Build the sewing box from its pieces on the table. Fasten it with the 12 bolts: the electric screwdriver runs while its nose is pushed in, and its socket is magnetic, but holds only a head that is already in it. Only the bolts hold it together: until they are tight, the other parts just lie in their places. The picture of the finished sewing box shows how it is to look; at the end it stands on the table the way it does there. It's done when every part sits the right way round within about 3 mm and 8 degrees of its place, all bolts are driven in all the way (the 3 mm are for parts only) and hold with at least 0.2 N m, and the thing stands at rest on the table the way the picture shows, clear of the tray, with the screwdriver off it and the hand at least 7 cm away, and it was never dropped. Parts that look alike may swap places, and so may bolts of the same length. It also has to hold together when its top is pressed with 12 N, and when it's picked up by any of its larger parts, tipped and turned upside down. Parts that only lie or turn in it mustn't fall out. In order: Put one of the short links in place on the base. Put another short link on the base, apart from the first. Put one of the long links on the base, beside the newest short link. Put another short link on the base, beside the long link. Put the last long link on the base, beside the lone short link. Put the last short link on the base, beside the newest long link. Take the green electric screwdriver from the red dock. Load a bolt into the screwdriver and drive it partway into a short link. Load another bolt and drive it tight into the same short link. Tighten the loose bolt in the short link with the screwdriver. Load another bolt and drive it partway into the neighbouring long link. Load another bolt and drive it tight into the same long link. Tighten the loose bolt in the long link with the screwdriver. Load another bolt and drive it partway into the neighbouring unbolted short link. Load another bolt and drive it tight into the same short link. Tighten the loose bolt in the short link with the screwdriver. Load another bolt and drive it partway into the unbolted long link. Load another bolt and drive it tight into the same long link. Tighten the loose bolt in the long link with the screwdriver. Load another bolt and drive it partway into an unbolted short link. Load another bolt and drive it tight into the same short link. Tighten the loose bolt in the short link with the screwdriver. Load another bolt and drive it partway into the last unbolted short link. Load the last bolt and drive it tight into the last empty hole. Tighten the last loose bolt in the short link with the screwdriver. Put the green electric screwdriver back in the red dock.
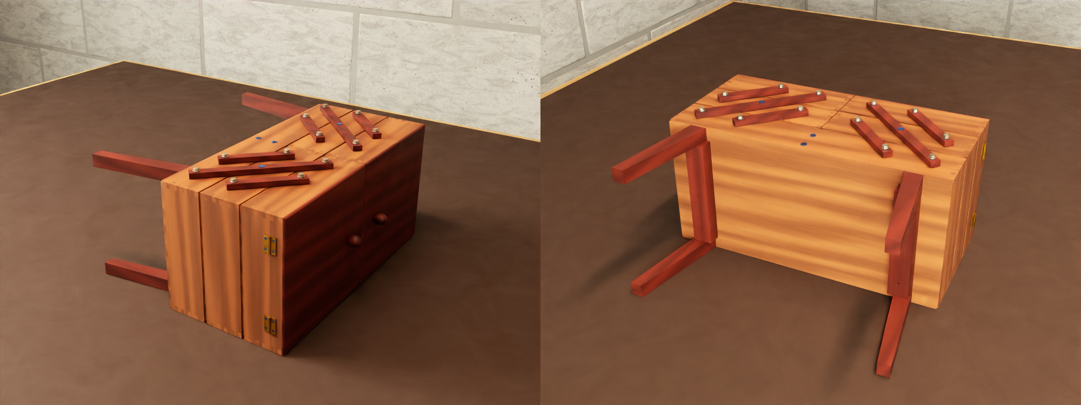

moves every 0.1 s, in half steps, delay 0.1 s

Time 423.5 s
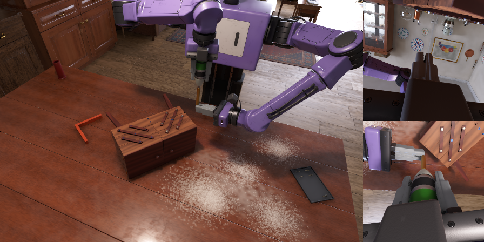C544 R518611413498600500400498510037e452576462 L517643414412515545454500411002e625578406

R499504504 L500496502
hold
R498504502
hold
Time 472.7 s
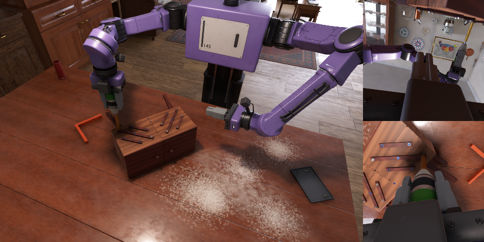C544 R444632398498600500400498509037e432599479 L526643409412515546454500411002e629576408

R505452497
R530436493e513468482
R559442486 Le496496499
R593458478e531474461
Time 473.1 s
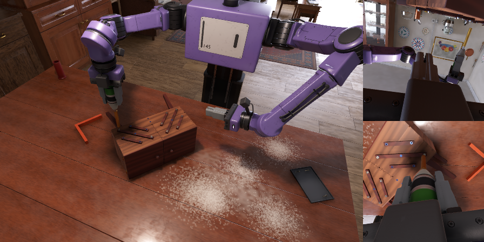C544 R448625397498600500400498510037e433595477 L526643410412515546454500411002e629576409

R611474469
R619494468 L500502500
R615506471498500500500e540498454
R597518478
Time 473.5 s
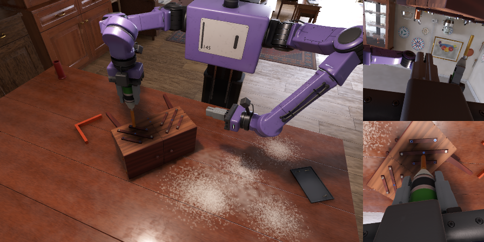C544 R463622393497600500401497510037e438592471 L526643409412515546454500411002e629576409

R578528483
R549532488
R528530493
R511518498
